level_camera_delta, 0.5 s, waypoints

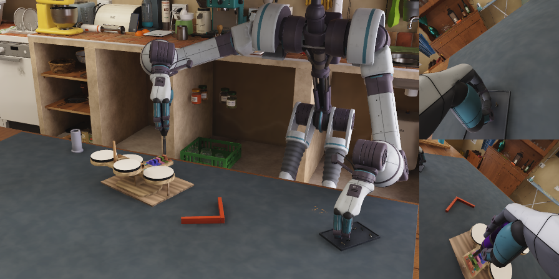R -154 571 1602, 1 100 1, -10 1 -99, 25, tips 22 35 153, 33 80 154, 9 81 154. L 384 775 1209, -4 100 -1, 47 3 88, 0, tips 24 -50 133, 28 -66 135, 9 -54 84. Base. Camera 1547, 0 37 93, 100 0 0

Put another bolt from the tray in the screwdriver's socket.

R500499500500500500485t501526492i498489497m500486494 L495495503497503497500t500498499i500501499m500500500 B500500500
